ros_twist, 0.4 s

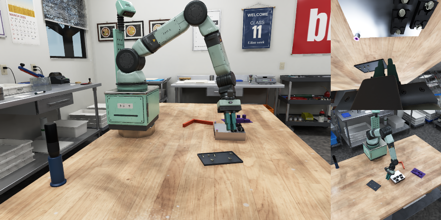R 476 -107 81, 10 -45 -89, 97 24 -1, 12. Camera 391 -1065 372, -21 95 -22, 98 21 -2

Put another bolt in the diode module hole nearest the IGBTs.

twist: {linear: {x: -0.020, y: -0.178, z: -0.057}, angular: {x: 0.84, y: 0.25, z: 0.22}}
gripper: {position: 0.012}
